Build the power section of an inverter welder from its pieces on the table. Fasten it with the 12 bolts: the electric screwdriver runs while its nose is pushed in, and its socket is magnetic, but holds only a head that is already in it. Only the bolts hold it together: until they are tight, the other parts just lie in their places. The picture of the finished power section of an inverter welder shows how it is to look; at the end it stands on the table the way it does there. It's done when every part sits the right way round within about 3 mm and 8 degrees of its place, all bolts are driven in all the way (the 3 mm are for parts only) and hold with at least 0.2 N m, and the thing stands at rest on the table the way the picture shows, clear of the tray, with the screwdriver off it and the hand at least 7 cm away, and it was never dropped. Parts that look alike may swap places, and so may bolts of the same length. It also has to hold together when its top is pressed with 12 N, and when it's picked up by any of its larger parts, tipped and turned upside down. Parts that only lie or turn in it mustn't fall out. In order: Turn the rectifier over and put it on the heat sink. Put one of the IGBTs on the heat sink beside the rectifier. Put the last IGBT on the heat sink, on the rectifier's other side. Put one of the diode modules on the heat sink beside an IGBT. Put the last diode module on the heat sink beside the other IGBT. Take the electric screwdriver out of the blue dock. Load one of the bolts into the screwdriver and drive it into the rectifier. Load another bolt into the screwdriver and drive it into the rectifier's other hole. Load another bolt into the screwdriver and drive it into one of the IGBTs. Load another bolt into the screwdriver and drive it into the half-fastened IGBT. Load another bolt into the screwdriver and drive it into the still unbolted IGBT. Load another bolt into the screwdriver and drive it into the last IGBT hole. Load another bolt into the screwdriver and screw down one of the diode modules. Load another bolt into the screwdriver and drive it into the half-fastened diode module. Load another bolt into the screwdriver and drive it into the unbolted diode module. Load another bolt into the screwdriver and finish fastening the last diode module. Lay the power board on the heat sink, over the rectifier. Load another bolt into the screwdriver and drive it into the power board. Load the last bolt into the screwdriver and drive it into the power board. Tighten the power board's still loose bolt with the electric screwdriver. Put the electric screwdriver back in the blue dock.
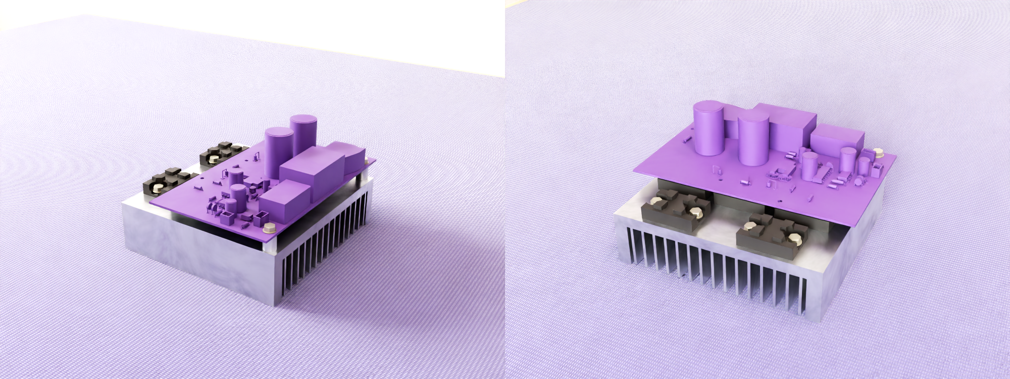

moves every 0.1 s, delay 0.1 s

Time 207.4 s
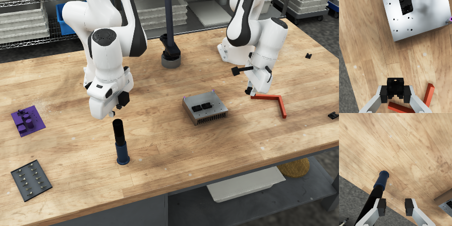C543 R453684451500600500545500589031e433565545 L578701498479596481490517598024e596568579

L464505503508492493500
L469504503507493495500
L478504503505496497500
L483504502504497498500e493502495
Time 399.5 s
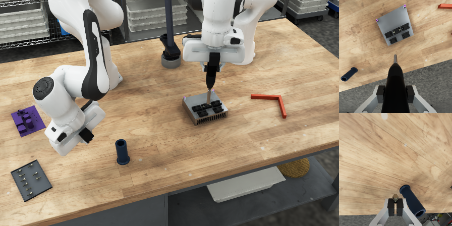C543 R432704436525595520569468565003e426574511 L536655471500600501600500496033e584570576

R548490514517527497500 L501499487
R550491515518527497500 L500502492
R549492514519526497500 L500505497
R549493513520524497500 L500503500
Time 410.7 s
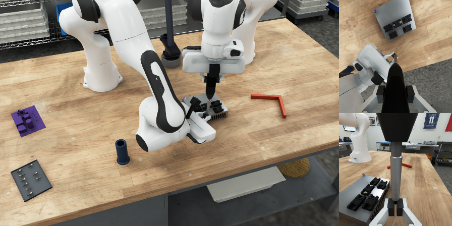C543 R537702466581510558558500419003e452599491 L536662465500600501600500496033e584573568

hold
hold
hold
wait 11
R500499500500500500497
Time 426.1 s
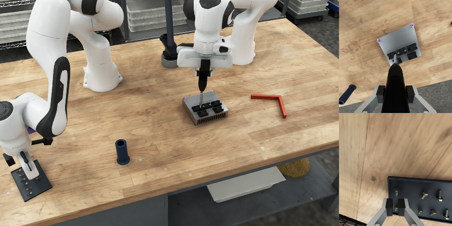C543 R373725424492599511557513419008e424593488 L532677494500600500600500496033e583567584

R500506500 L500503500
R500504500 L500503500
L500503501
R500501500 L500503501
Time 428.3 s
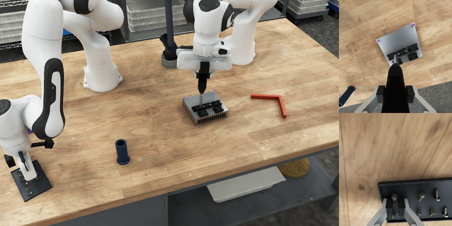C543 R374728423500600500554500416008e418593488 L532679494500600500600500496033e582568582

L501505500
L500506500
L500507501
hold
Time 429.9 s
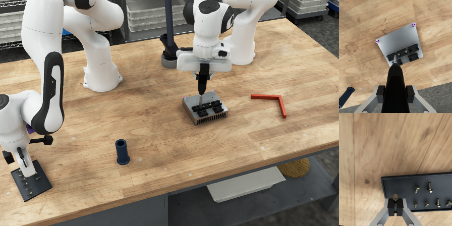C543 R374722423500600500554500416003e419589492 L532681494500600501600500496033e582568581

hold
L500507501
hold
hold
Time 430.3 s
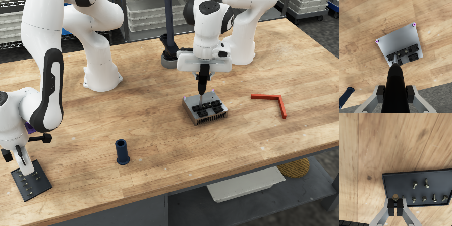C543 R374721423500600500554500416003e419589492 L532681494500600501600500496033e582568581

hold
hold
hold
hold
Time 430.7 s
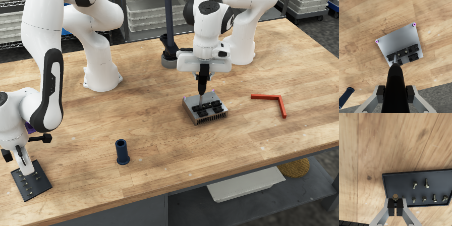C543 R374721423500600500554500416003e419589492 L532681494500600501600500496033e582568581

hold
hold
hold
hold
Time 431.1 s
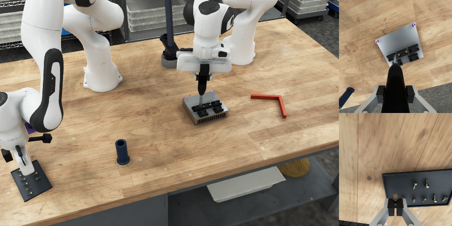C543 R374721423500600500554500416003e419589492 L532682494500600501600500496033e582568581

hold
hold
hold
hold
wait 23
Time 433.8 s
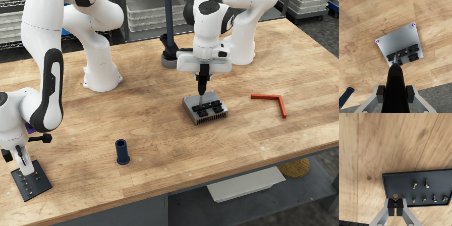C543 R374721423500600500554500416003e419589492 L532682494500600501600500496033e582568581

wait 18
R502499501 L500504501
R506497502500501499500 L501502501
R513495503500502498500 L501499500
R521493506500503497500 L500496500
R531490508501504496500 L500491500
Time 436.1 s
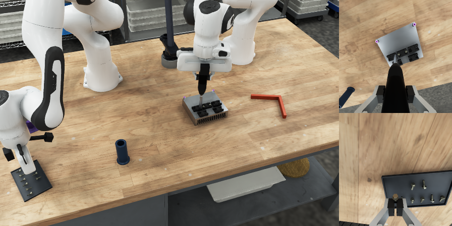C543 R378719424502600500552499415003e420586495 L532681494500600500600500496033e582568582

R538486510501506494500 L500485499
R544485512501506493500 L500477494
R546484513501506492500 L501475489
R549484512501506491500 L502475484
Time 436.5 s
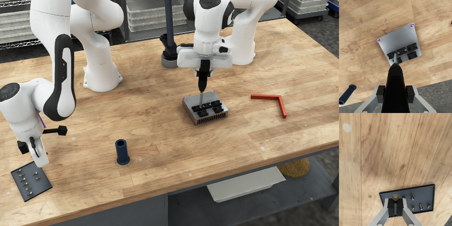C543 R394714428510599500545495411003e423579503 L532675492500600500600500496033e583567584

R549484512501506491500 L503474478
R549485513502506490500 L504474472
R549486513502506490500 L505474467
R549487512502506489500 L504474466
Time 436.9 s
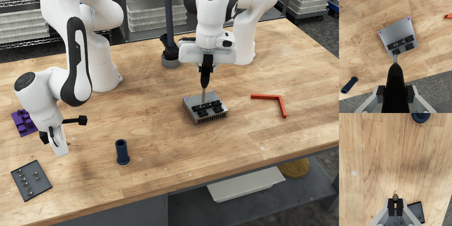C543 R412708433521598500537492407003e424574511 L534665484500600500600500496033e583568582

R550488513502505489500 L505476467
R549488513502505489500 L505481471
R549490513503505488500 L505488477
R549491514503505487500 L503495484499500500500
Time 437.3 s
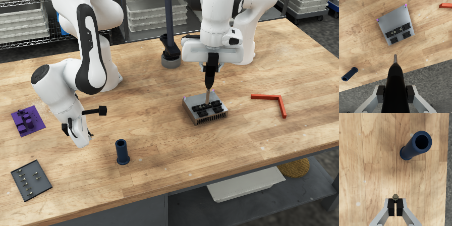C543 R432703439535593499527489404003e426571518 L536656471500600501600500496033e584570575

R548492514503505487500 L502501490
R548493514502504487500 L500504495
R548494514502503486500 L500504498
R548495514503503486500
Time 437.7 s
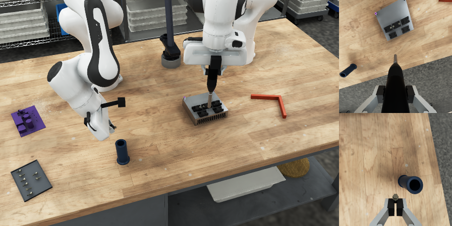C543 R455699445554584500517489402003e428569523 L537656466500600500600500496033e584572571

R548496513503503486500 L500501500
R549498513503503485500
R550499512503503484500
R550500512503503484500
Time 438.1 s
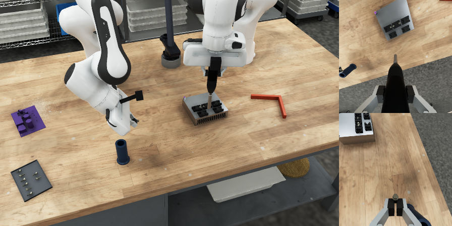C543 R473698450568574500511490401003e431569523 L537657466500600500600500496033e584572571

R550501512503502484500
R549502512503502483500
R548502513503502483500
R548502513503502482500
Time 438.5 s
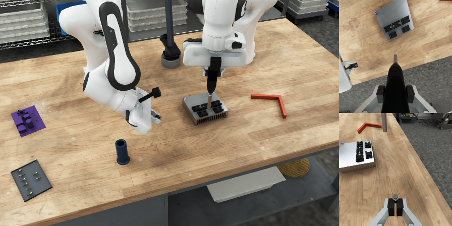C543 R496698456584554500504493400003e437573517 L537656466500600500600500496033e584572571

R549503513503501482500
R548505512503501482500
R549505511503501482500
R547506510503501483500e521522478
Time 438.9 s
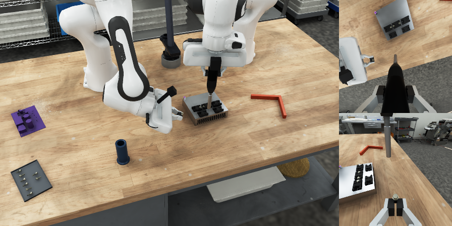C543 R517699462595532500501497400003e444579509 L537656466500600500600500496033e584572571

R543506509502501485500
R535505507501501488500
R526504505501501492500
R517502503501500495500
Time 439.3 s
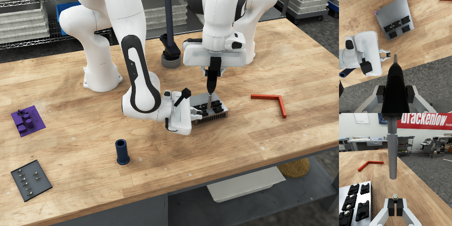C543 R533701465599513500500500400003e451586503 L537656466500600500600500496033e584572571

R510502500
R504501499
R502500500
hold
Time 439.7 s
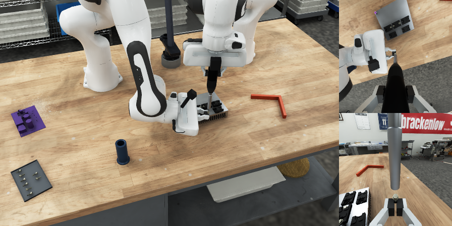C543 R537702466599510500500501400003e452588502 L537656466500600500600500496033e584572571

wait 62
L500500500
L500502500
L500505499
L500507499
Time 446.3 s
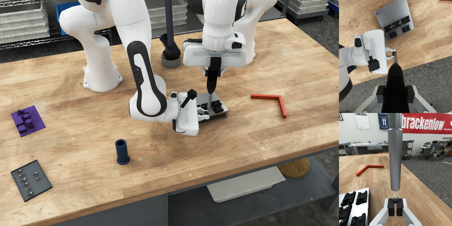C543 R537702466599510500500501400003e452588502 L537657466500600500600500496033e584572571

L501508500
L501507501
L500505500
L500504500
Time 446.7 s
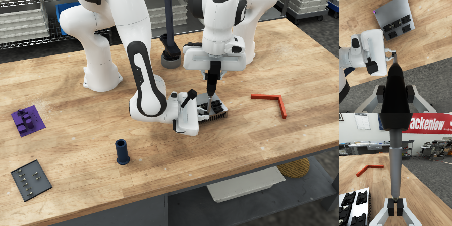C543 R537702466599510500500501400003e452588502 L537661466500600500600500496033e584573570

L500504500
L500506500
L500507500
L500508500
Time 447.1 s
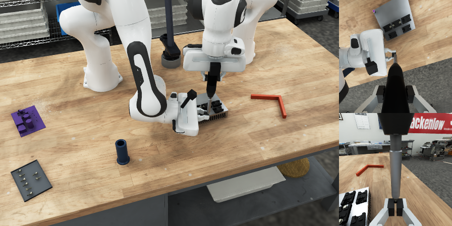C543 R537702466599510500500501400003e452588501 L537662466500600500600500496033e584573569

L500508500
hold
hold
hold
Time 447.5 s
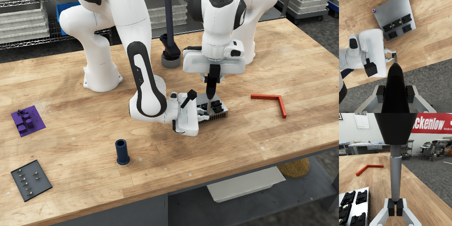C543 R537702466599510500500501400004e452588501 L537663466500600501600500496033e584573568

hold
hold
L500502501
L500500501
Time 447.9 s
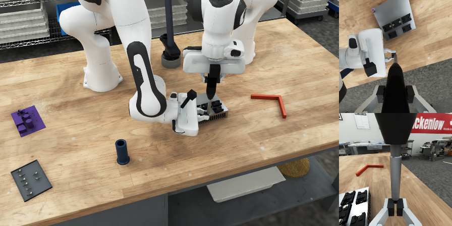C543 R537702466599510500500501400003e452588501 L537663466500600500600500496033e584573569

L500499501
hold
hold
R500499500
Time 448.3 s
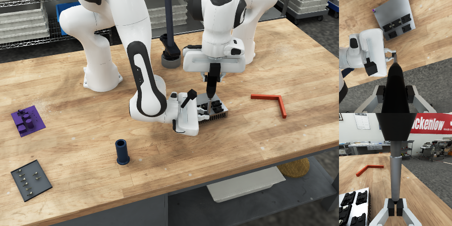C543 R537702466599510500500501400003e452588502 L537662466500600500600500496033e584573569

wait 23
R500499500500500500513
hold
hold
R500500499
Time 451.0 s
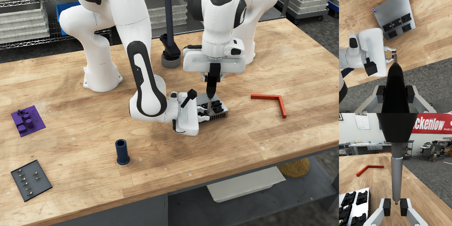C543 R537702466600510500500500400016e452588502 L537663466500600500600500496033e584573569

hold
R497501500 L501497499
R495500500 L501496500
R490499499 L500494500
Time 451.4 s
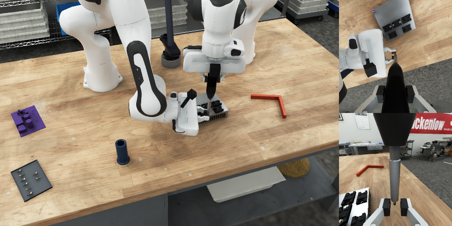C543 R537702466599510500500501400016e452588502 L537662466500600500600500496033e584573569

R485498499499500502500 L499492502
R478498498499500505500 L497493506
R473496497500500508500 L495495512
R469495493500500512500 L492500519
